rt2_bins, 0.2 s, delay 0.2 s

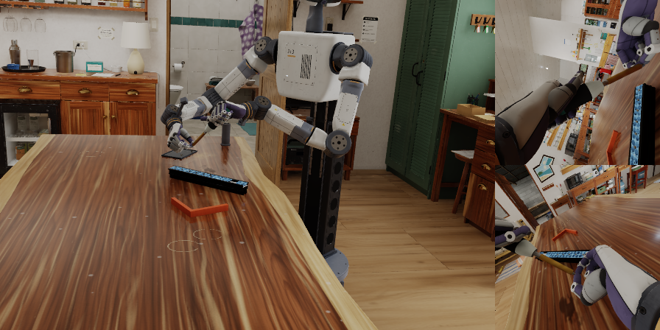R 571 -149 90, -22 82 -52, 97 26 0, 0, tips 18 40 106, 19 53 107, 7 44 67, -10 42 59, -22 41 54. L 586 -23 197, 82 22 -53, -54 63 -56, 0, tips 66 -96 78, 21 -32 80, 6 -26 64, -12 -25 55, -27 -27 49. Base. Camera 1831 1252 574, -72 -64 -28, -67 74 5

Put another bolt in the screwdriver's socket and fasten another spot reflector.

0 128 128 128 128 128 128 255 128 128 128 128 128 128 128 128 128 128 128 128 128 128 128 129 127 128 128 128 128 255 128 128 128 128 128 128 128 128 128 128 128 128 128 128 128 128 128 128
